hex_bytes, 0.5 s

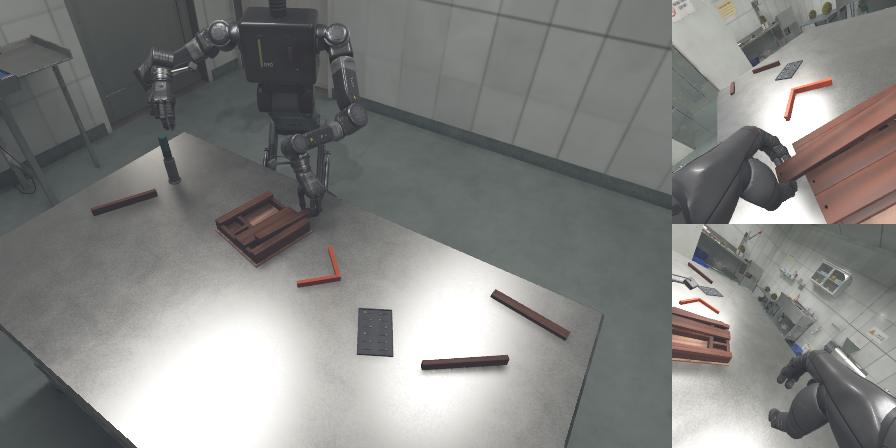R -545 783 1332, 4 95 -31, 12 -31 -94, 36, tips 15 21 124, 24 73 126, 6 73 125, -10 40 66, -21 39 59. L -90 1008 1148, -10 98 -14, -68 4 73, 21, tips 15 -28 124, 23 -65 125, 6 -64 125, -10 -43 56, -21 -42 51. Base. Camera 1059, 0 68 73, 100 -1 0

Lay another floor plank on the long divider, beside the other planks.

8008008008008008009F38008008008008008008008008008008008008008008008067FC83C7797227F5EE37F1800800800800800800800800800800800800800800800800800
